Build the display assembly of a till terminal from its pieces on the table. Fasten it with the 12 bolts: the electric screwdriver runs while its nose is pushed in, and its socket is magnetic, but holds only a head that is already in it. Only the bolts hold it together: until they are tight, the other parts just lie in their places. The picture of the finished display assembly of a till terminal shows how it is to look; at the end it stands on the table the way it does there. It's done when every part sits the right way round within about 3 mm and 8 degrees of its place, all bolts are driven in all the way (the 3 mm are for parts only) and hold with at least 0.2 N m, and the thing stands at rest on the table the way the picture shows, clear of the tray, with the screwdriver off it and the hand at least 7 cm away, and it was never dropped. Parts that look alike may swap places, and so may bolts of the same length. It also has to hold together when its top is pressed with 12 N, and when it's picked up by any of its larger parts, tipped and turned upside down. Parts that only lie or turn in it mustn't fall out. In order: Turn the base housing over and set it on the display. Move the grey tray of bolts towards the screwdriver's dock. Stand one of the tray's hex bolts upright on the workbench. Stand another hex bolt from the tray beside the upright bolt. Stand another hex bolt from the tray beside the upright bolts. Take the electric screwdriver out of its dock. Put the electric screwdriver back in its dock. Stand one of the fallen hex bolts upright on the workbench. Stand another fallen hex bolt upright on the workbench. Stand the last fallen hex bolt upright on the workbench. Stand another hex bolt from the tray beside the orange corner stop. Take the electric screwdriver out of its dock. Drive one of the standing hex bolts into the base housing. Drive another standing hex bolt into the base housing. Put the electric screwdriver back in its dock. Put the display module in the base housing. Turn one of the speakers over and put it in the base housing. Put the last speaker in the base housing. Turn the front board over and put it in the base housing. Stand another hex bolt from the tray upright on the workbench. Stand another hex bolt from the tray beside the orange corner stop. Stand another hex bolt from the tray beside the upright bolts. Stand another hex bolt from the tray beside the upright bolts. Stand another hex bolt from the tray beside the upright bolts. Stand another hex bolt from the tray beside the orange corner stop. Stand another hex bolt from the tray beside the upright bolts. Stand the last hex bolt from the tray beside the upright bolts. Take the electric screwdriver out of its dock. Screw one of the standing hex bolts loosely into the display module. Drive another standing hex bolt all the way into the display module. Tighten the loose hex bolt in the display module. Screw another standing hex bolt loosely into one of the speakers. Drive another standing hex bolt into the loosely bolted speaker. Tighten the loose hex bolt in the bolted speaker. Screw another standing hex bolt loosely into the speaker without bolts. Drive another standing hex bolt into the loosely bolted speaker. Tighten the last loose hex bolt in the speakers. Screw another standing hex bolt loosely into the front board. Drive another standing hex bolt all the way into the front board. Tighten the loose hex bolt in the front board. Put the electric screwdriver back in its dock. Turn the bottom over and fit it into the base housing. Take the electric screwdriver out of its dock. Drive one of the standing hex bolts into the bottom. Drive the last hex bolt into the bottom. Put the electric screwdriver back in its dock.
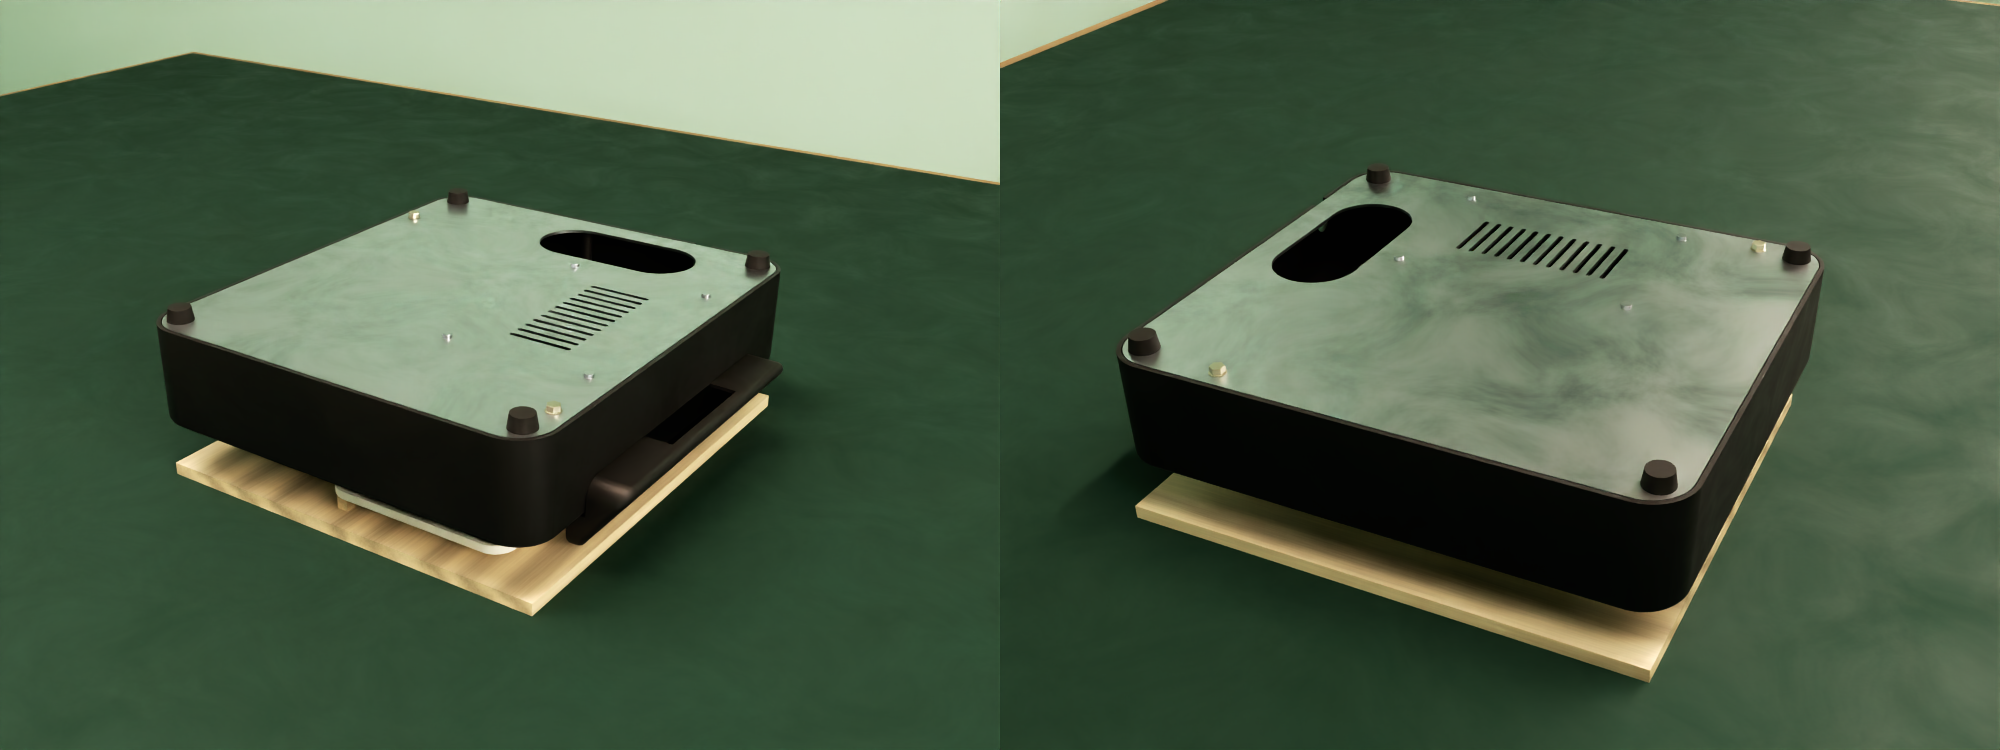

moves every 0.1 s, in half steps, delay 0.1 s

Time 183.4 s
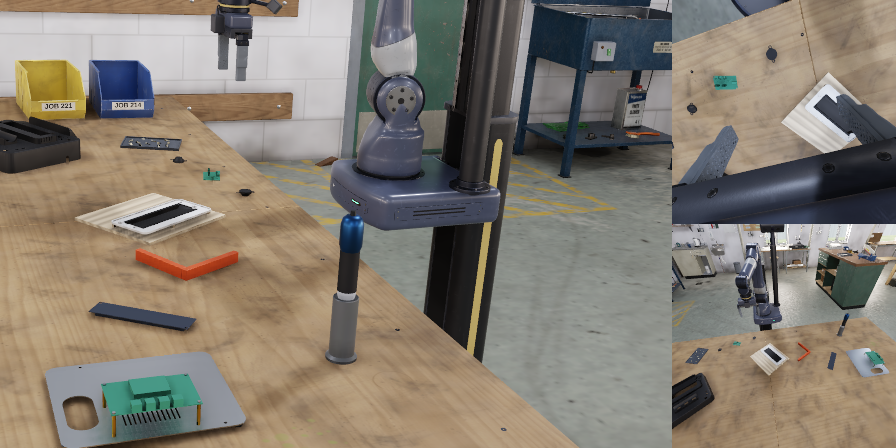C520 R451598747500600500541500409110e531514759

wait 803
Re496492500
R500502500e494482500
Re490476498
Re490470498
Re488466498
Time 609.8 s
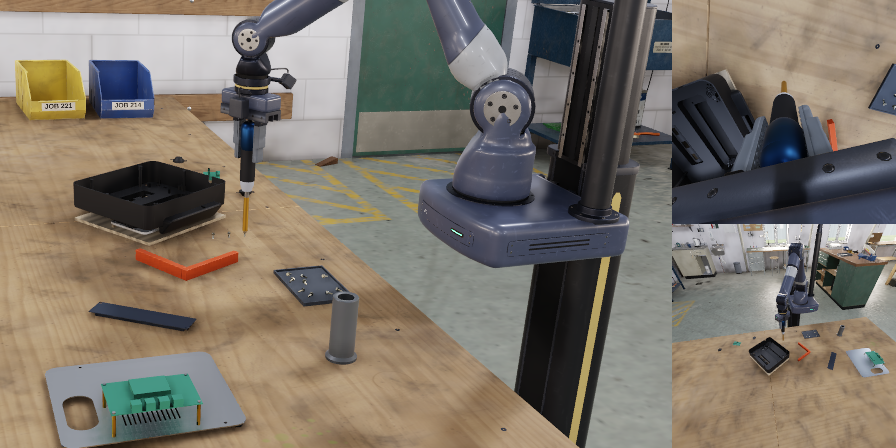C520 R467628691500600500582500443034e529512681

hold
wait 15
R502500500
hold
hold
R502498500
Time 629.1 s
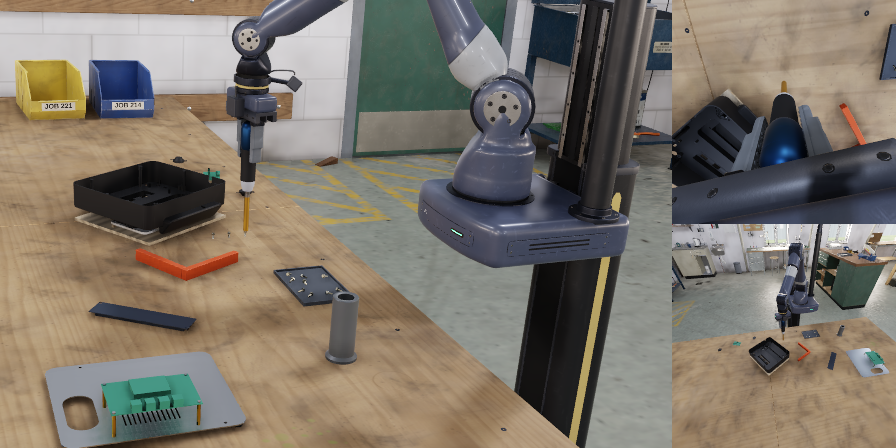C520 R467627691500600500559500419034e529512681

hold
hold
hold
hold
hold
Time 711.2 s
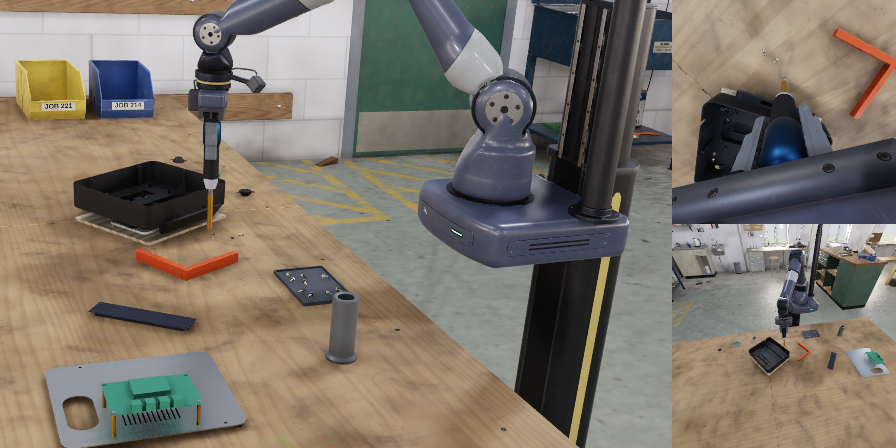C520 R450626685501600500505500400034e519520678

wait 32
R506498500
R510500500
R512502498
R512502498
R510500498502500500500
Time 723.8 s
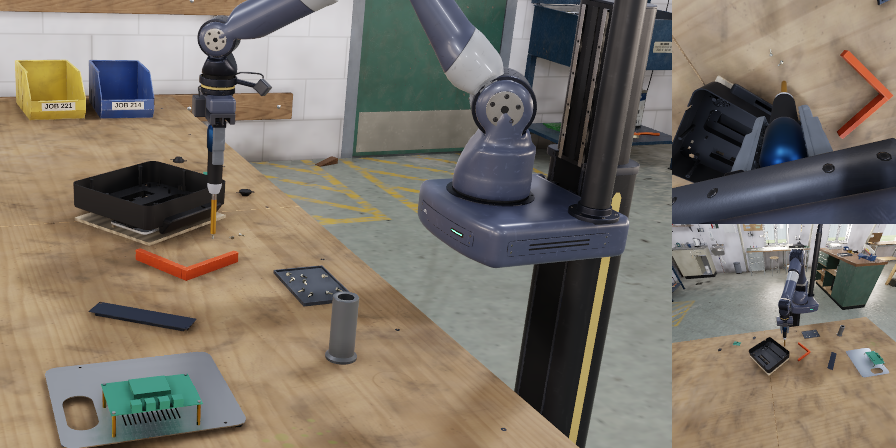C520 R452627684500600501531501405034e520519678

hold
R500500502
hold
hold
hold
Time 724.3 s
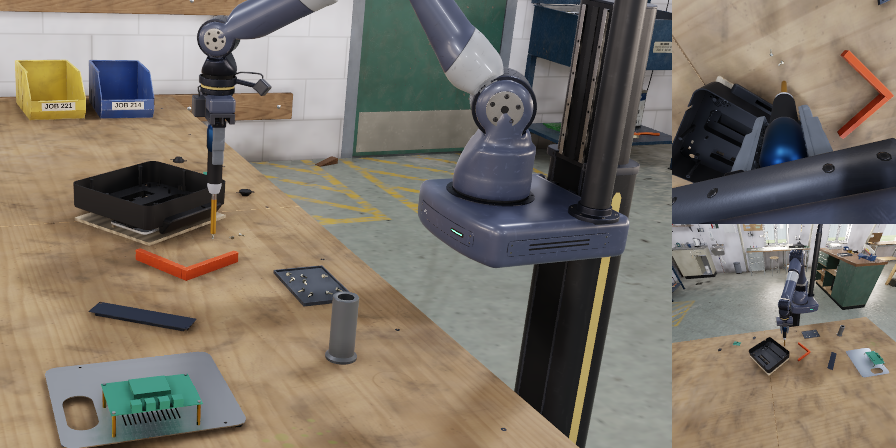C520 R452627684500600501531500405034e520519678

hold
hold
hold
hold
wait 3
R502498498
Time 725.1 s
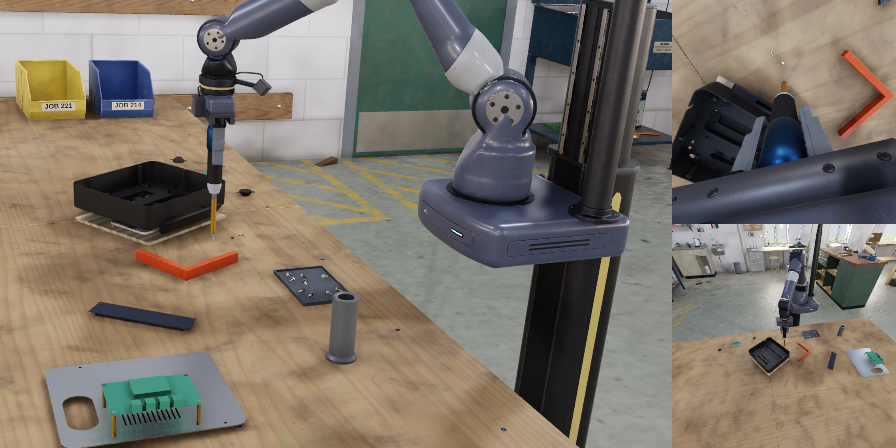C520 R452628684500600501531501405034e520519678

hold
R504498498
R502498500
R502496500
hold
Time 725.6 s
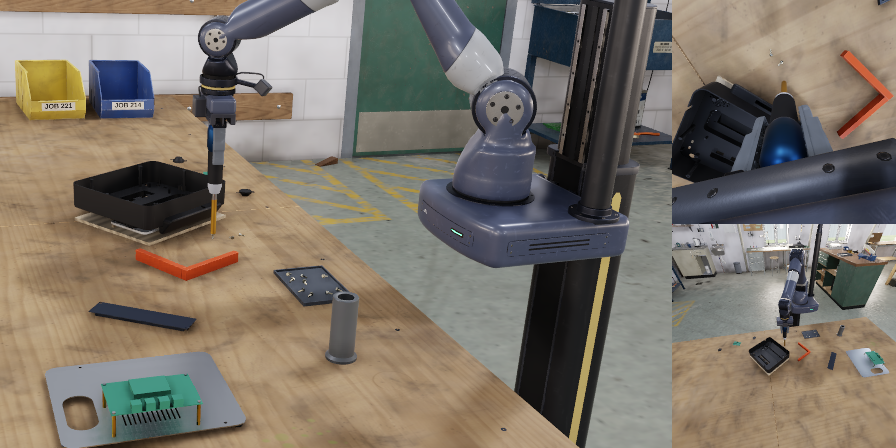C520 R452627684500600501531501405034e520519678

R502492500
R500488500
R496486500
R488490500
R486494502
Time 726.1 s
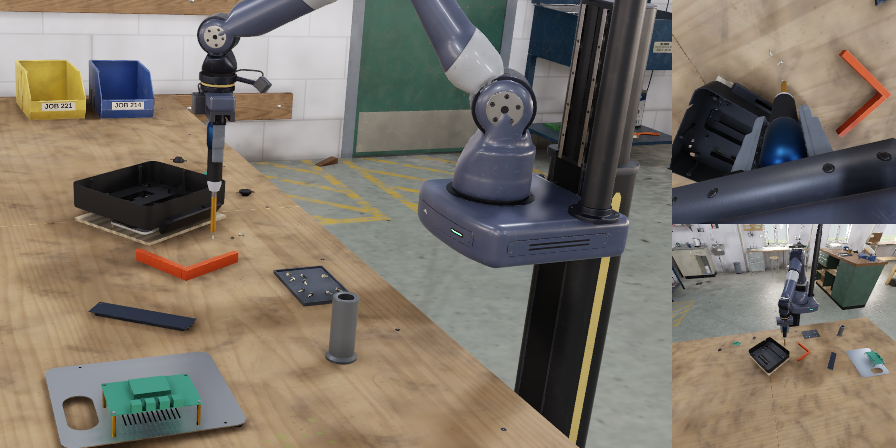C520 R451626684500600500531500405034e520519678

hold
hold
hold
hold
hold
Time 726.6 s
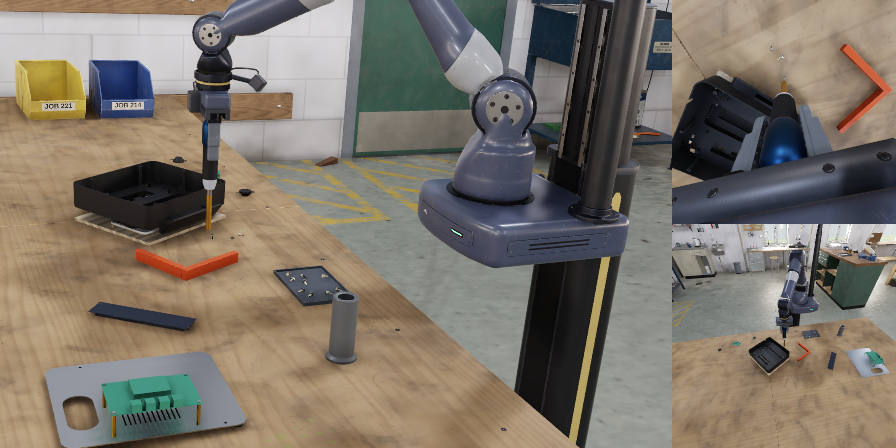C520 R449626684500600500531500405034e519520678

hold
hold
hold
hold
hold
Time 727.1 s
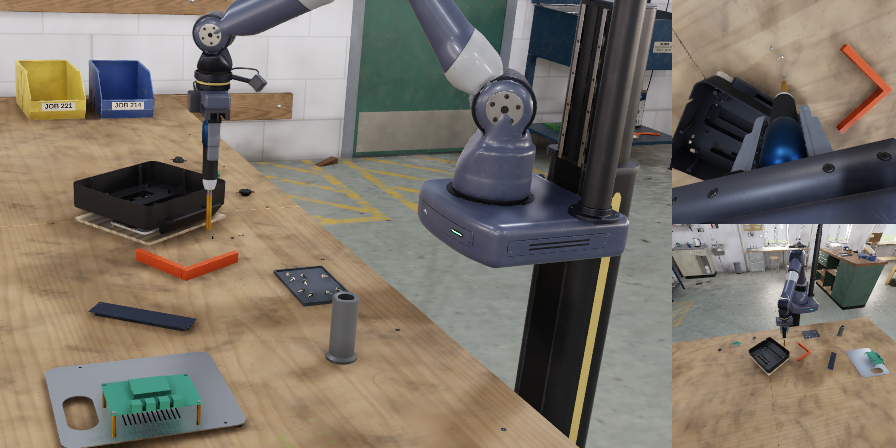C520 R449626684500600500531500405034e519520678

hold
hold
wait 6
R504498500500496500500
R508498500500490500500
R510500500500484500500
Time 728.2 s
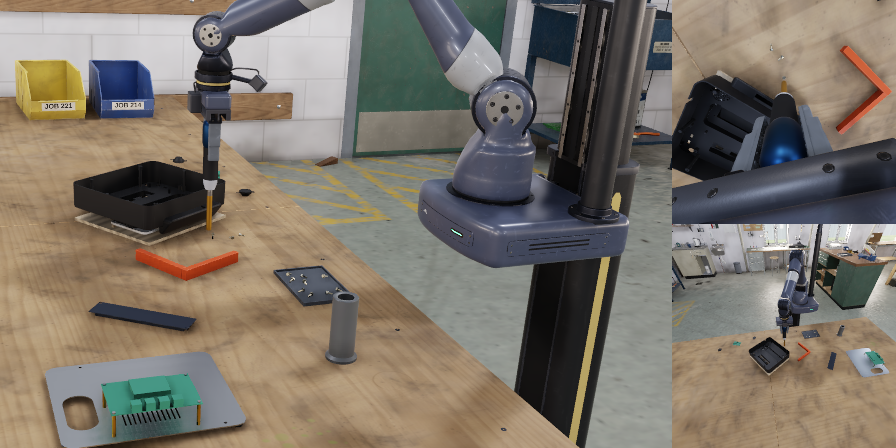C520 R450626684500600500533500406034e519520678

R512500502500484500500
R510500502500488500500
hold
hold
R502496500
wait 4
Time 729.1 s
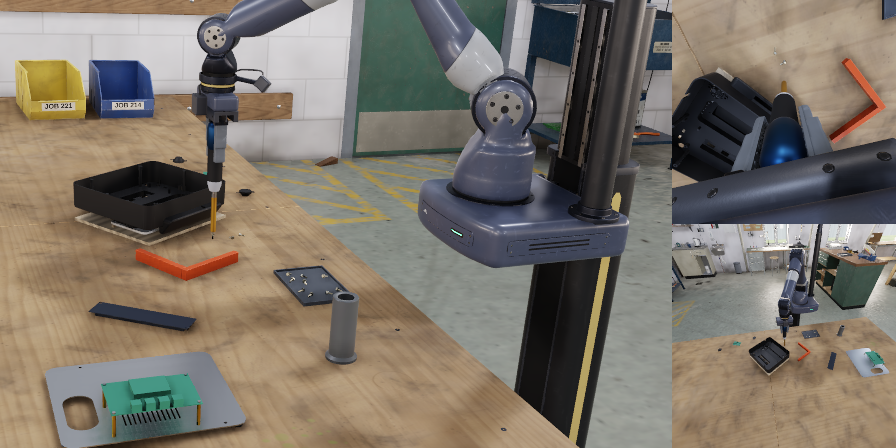C520 R452626684500600500542500409034e520519678

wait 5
R502500500
hold
R502500498
R500500498
R500500500
hold
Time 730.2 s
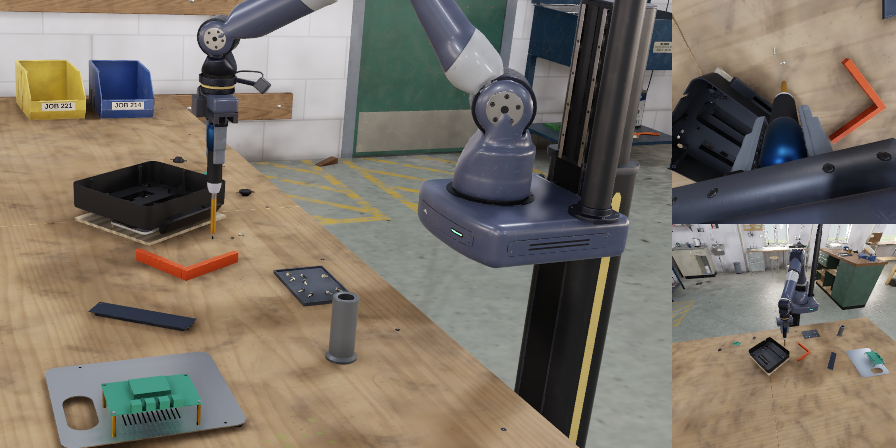C520 R452627684500600500542500409034e520519678

hold
R502498500
hold
hold
hold
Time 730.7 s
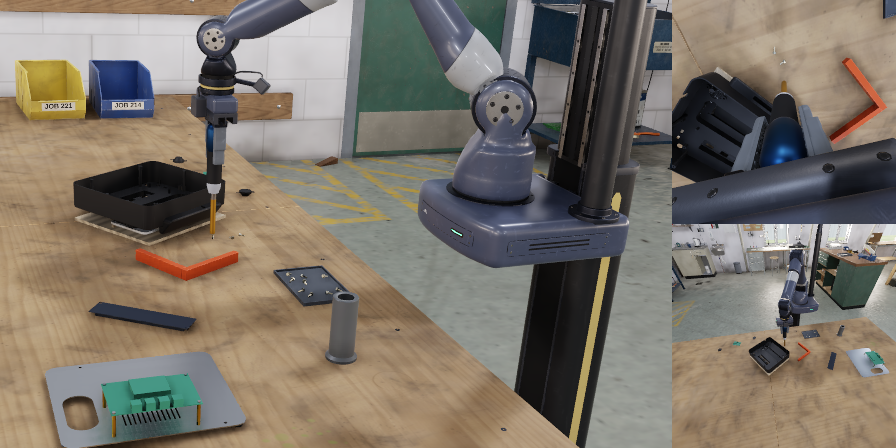C520 R451627684500600501542500409034e520519678

hold
hold
hold
hold
hold
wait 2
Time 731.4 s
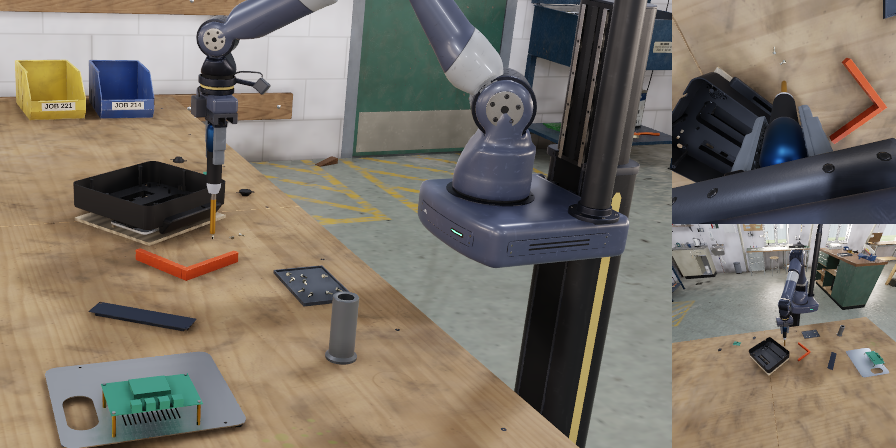C520 R451627684500600501542500409034e520519678

R502498500
hold
hold
hold
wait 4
R502500502
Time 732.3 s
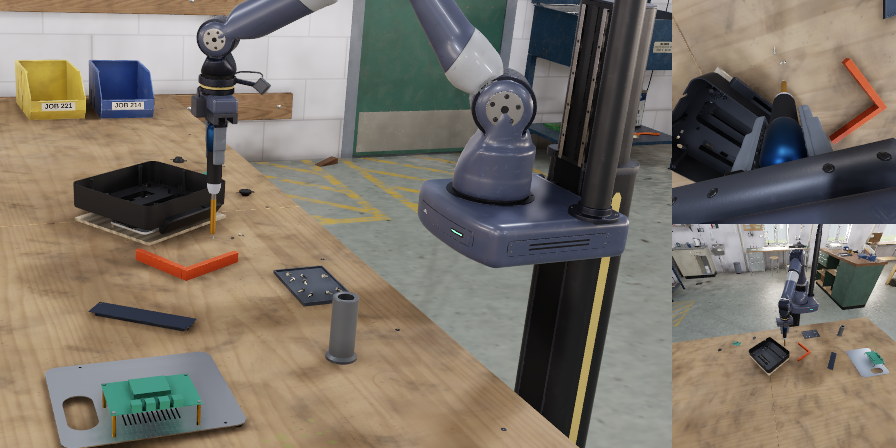C520 R451627684500600501542500409034e520519678

hold
hold
R502500500500498502500
hold
hold
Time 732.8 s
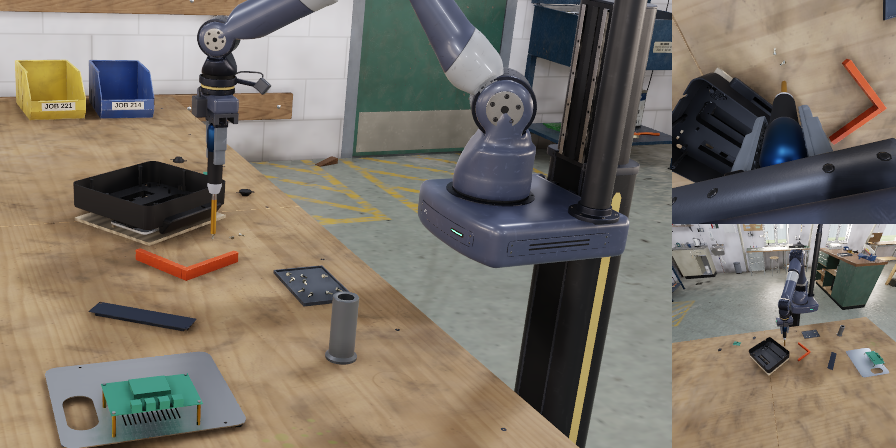C520 R452627684500600500543500410034e520519678

hold
hold
hold
hold
hold
hold
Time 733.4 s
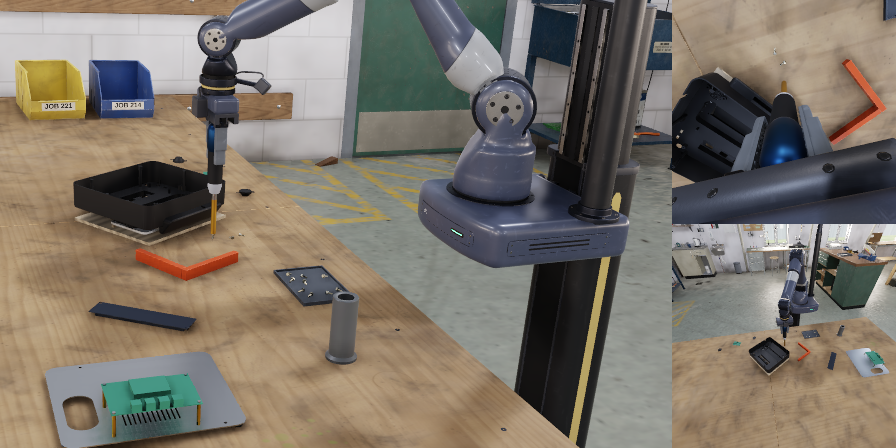C520 R452628684500600500543500410034e520519678

hold
hold
hold
hold
hold
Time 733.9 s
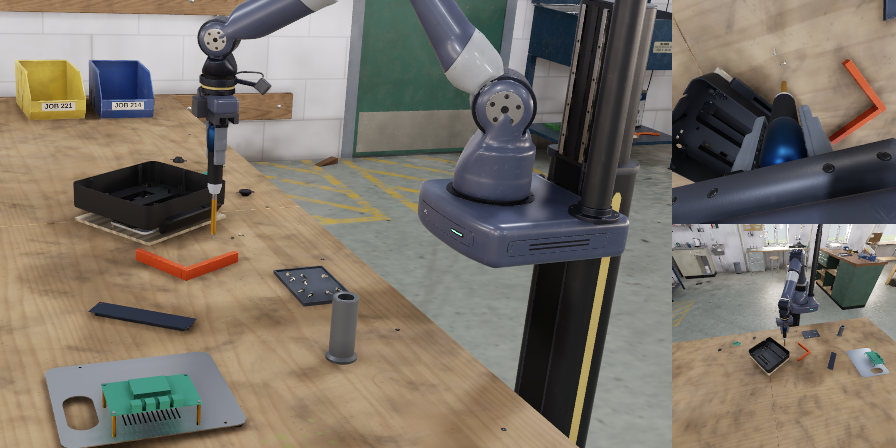C520 R452628684500600500543500410034e520519678

hold
hold
hold
R498498500
hold
R500496500
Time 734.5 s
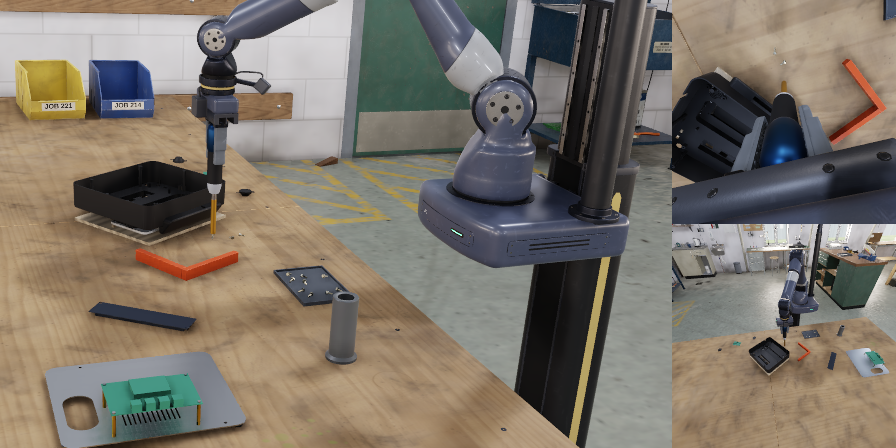C520 R451627684500600500543500410034e520519678

hold
R502496500
R502494500500490500500
R502492500500476500500
R502494500500478500500
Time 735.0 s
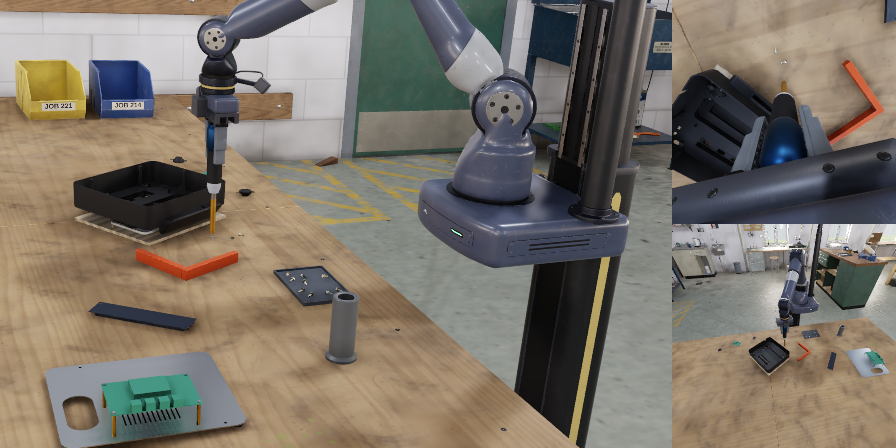C520 R451627684500600500548500412034e520519678

R502496502
R504498502500498500500
R504500502
hold
R502500500
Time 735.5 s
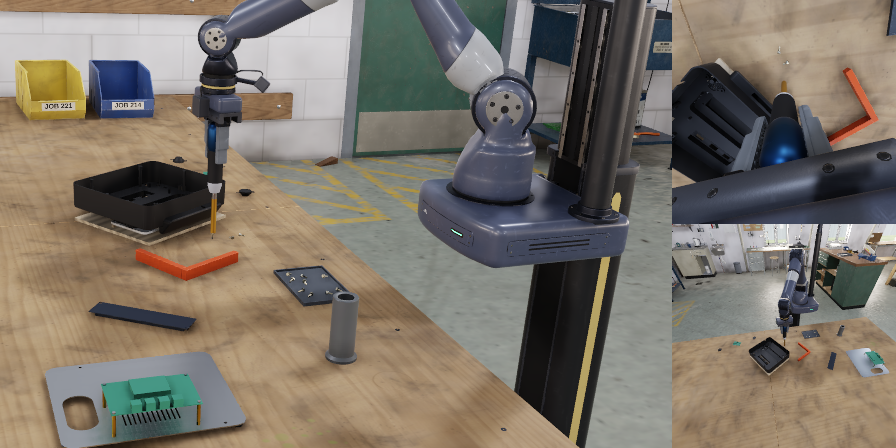C520 R452627685500600500554500416034e520519678

hold
hold
hold
hold
hold
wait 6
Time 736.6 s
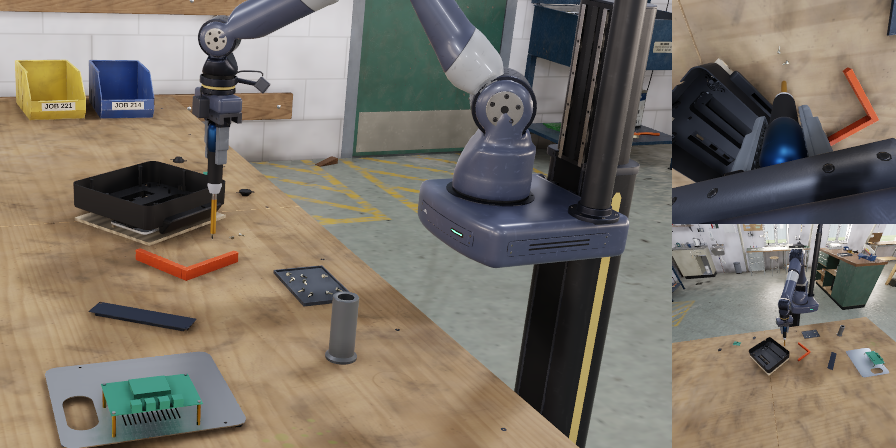C520 R452627684500600500554500416034e520519678

hold
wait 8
R500498500
hold
hold
R500496502
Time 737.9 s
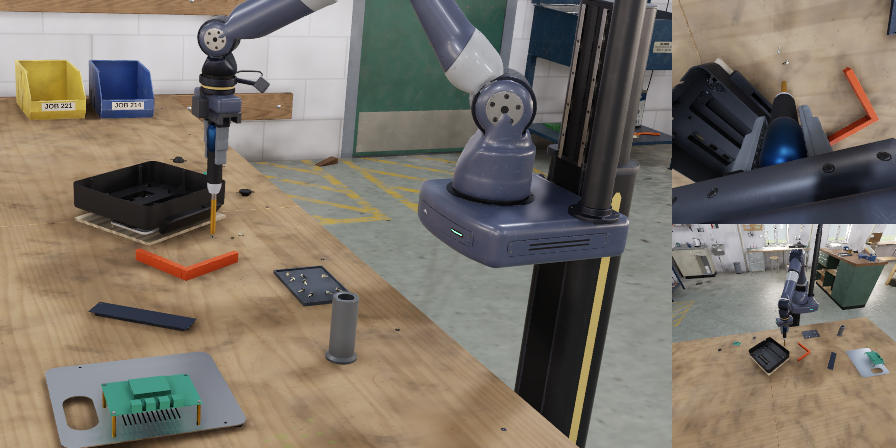C520 R452627684500600500554500416034e520519678

R500494500
R502492500500490500500
R502492498500476500500
R500494500500478500500
R500498500500490502500
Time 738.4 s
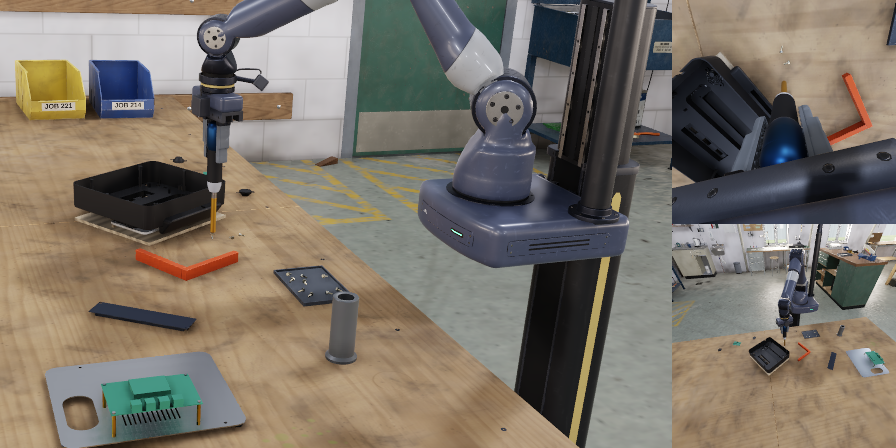C520 R451627684500600500563500422034e520519678

hold
R504500500
hold
hold
R502498500
R502498502
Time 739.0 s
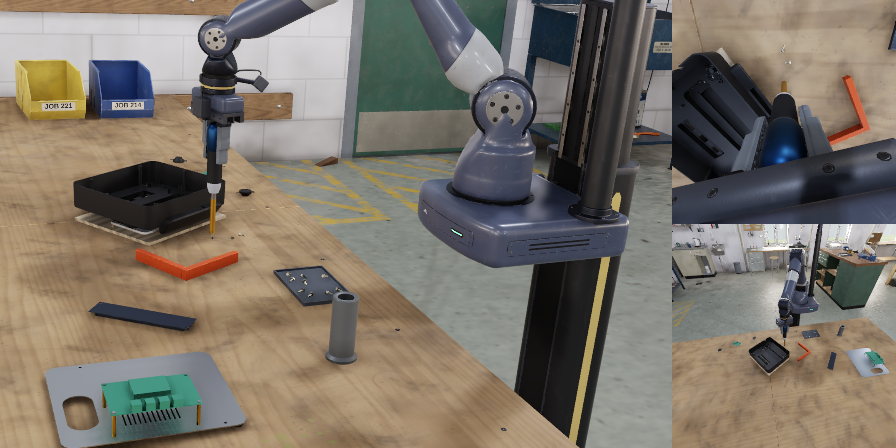C520 R452627684500600500565501424034e520519678

R504498502
hold
R502498500
hold
hold
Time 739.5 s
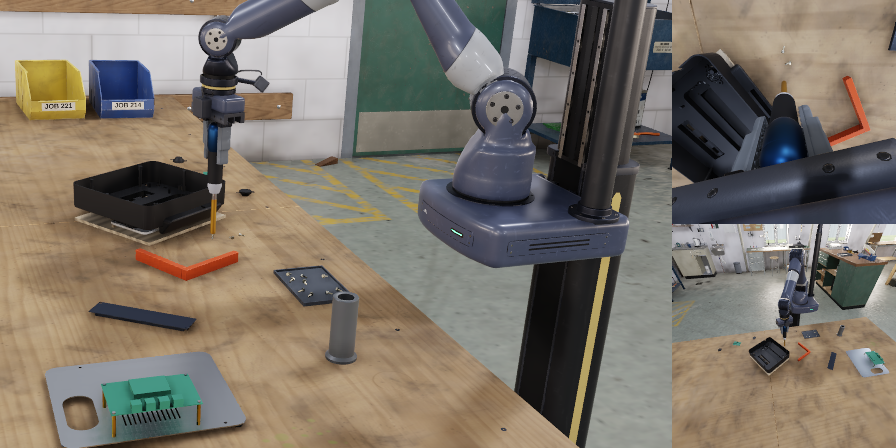C520 R452627684500600500565500424034e520519678

hold
hold
hold
hold
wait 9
R500498500
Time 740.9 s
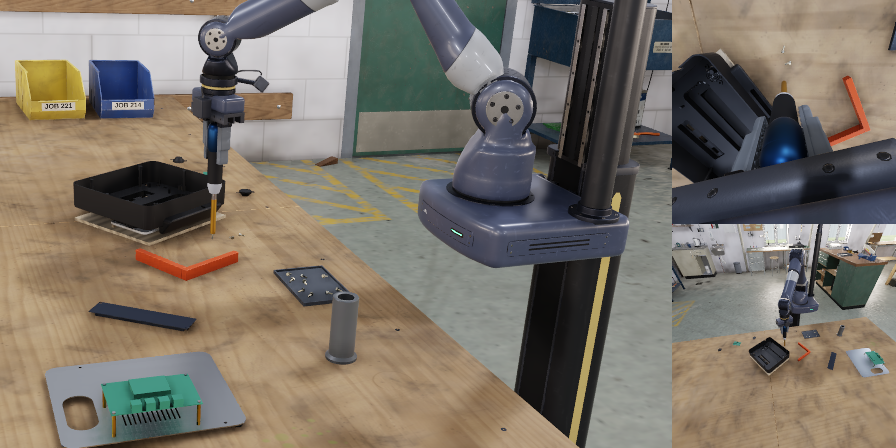C520 R452627684500600500565500424034e520519678

hold
hold
hold
R502496500
R502490498
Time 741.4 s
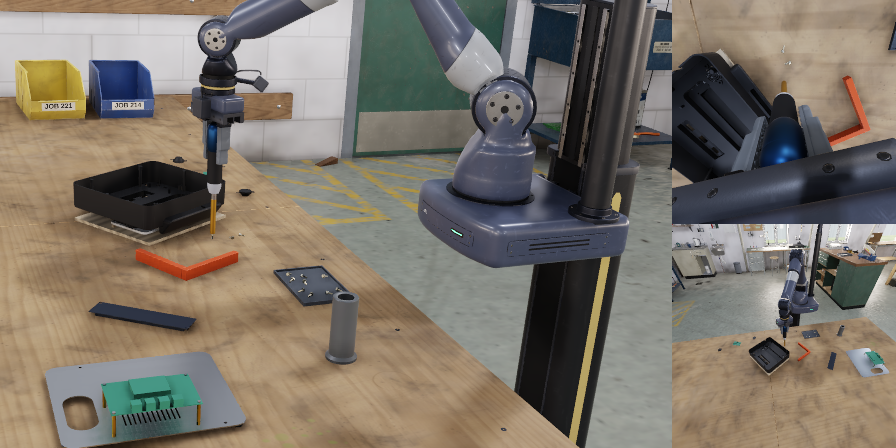C520 R452627684500600500565500424034e520519678

R500484498
R494484498
R488488496
R490494496
hold
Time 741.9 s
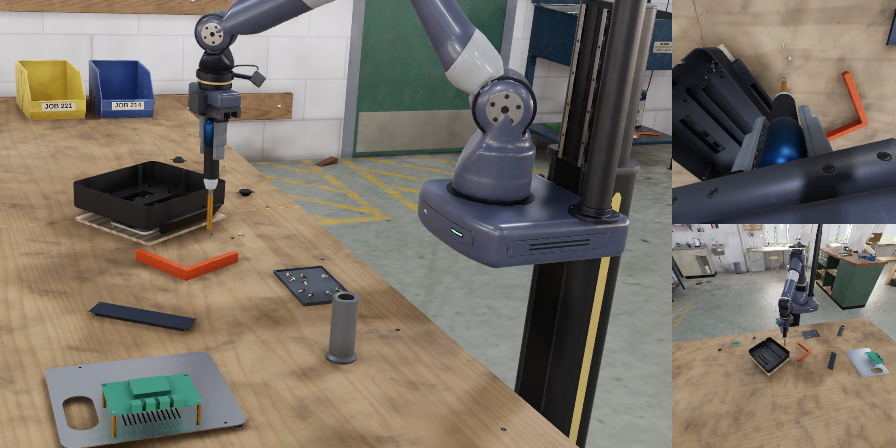C520 R450625683500600500565501424034e520519678

hold
hold
hold
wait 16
R504498502500494500500
R508498504500486500500
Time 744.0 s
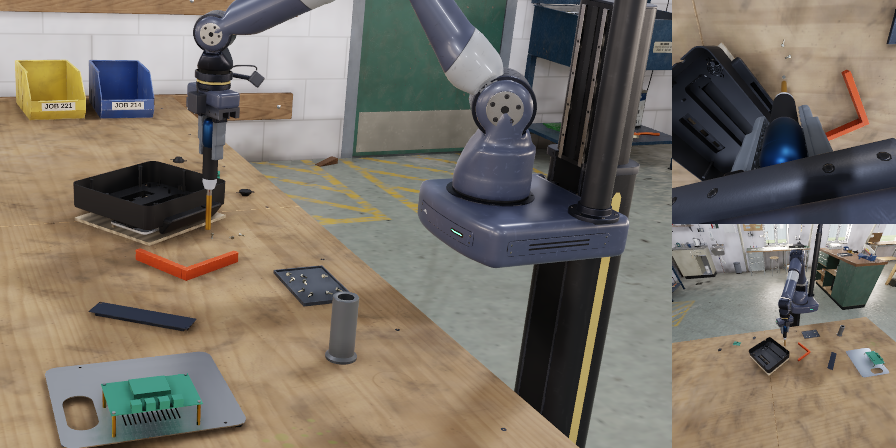C520 R450625683500600500565501424034e520519677

R510500504500482500500
R510500504500484500500
R508498502500490500500
hold
hold
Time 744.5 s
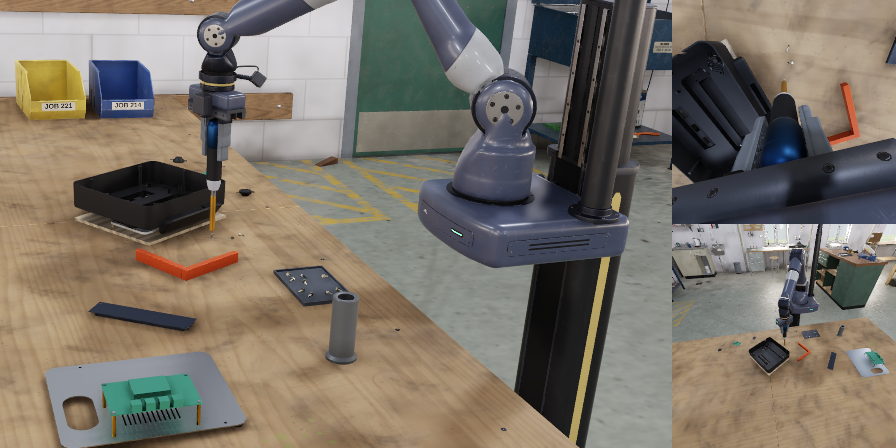C520 R451626684500600500574500433034e521519678

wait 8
R502498502
R502502502
R502506500
R500506500
hold
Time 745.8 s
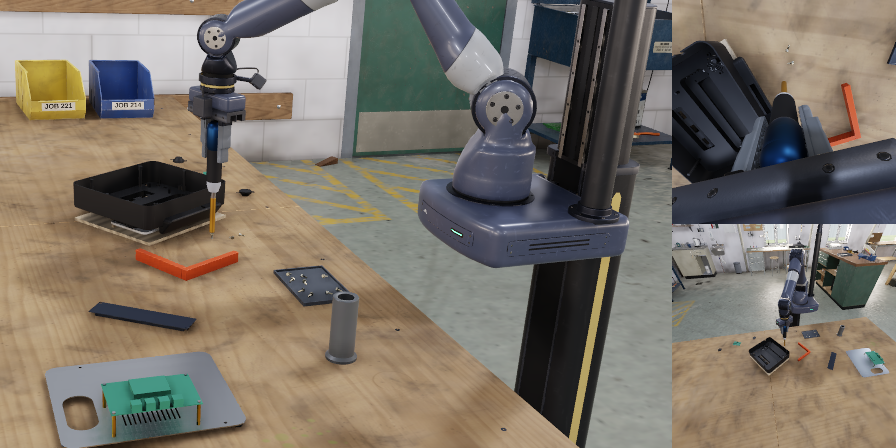C520 R451627684500600500574500433034e520519678

hold
R504498502
R504500500
hold
hold
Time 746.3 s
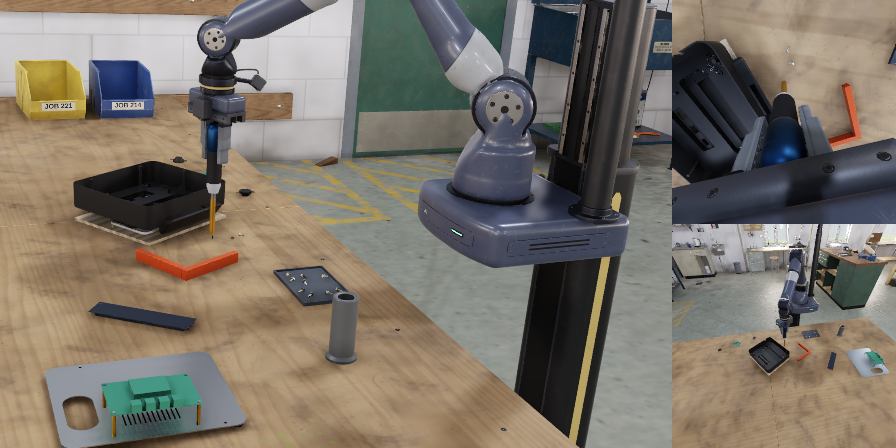C520 R451627684500600500574500433034e520519678

hold
hold
hold
hold
hold
